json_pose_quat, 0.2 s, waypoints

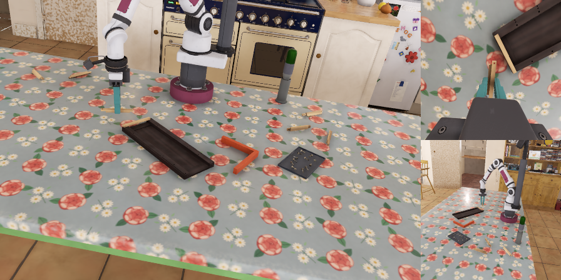R 310 -192 52, -4 2 -100, 96 28 -3, 14. Camera 1395 191 644, -86 -6 -51, -13 98 12
{"arm": {"position": [0.310, -0.192, 0.052], "rotation": [0.019, -0.599, -0.801, 0.004], "gripper": 0.014}}

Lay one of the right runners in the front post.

{"arm": {"position": [0.329, -0.145, 0.053], "rotation": [0.025, -0.485, -0.874, -0.008], "gripper": 0.010}}
